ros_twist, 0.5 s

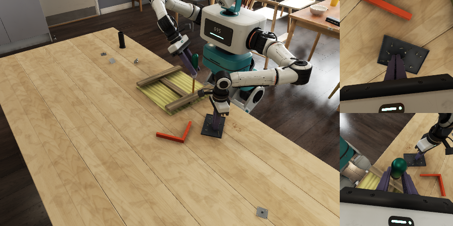R 400 116 197, -27 56 -78, 90 44 0, 32. L 453 332 17, 0 0 -100, -45 -89 0, 2. Base. Camera 1138 889 839, -46 -61 -65, -80 60 -1

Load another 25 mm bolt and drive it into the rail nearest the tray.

right_twist: {linear: {x: -0.002, y: -0.002, z: -0.026}, angular: {x: 0.00, y: 0.00, z: 0.00}}
right_gripper: {position: 0.000}
left_twist: {linear: {x: -0.004, y: -0.084, z: 0.053}, angular: {x: -0.65, y: -0.14, z: -0.44}}
left_gripper: {position: 0.000}
cmd_vel: {linear: {x: 0.000, y: 0.000}, angular: {z: 0.000}}
